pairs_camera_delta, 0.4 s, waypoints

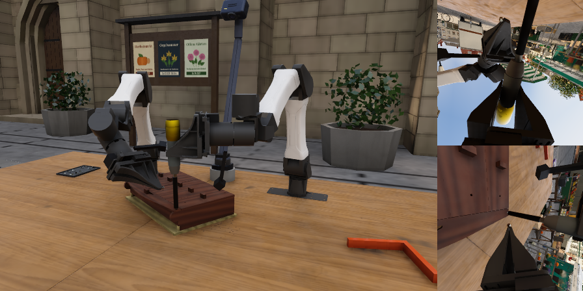R -154 102 795, 59 71 -38, 53 -70 -48, 2. L -111 17 746, -100 1 -2, 2 21 -98, 29. Camera 368, 1 -98 -19

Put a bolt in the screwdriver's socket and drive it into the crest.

R: position x=+0 y=+1 z=+0 rotation rx=+0.5 ry=+0.1 rz=+0.1 grip=-2 | L: position x=+0 y=+1 z=+0 rotation rx=-0.5 ry=+0.1 rz=+0.5 grip=-5
